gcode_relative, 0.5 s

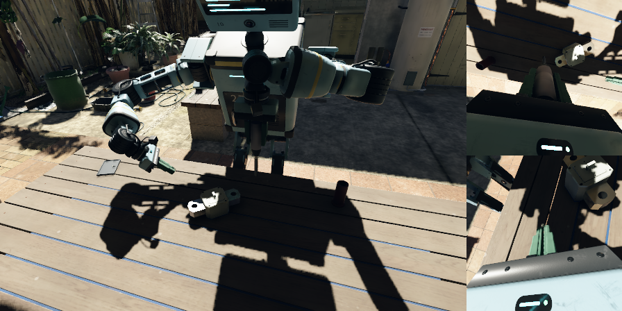R 418 -259 99, -29 64 -71, 91 42 0, 3. L 480 90 314, 0 1 -100, -1 -100 -1, 33. Base. Camera 1108 221 690, -79 -26 -55, -28 96 -4

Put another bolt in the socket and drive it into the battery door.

T1 G91 G1 X22.5 Y113.3 Z14.4 A12.4 B5.2 C-7.8 S5.3
T2 G91 G1 X0.0 Y0.0 Z0.0 A0.0 B0.0 C0.0 S0.0
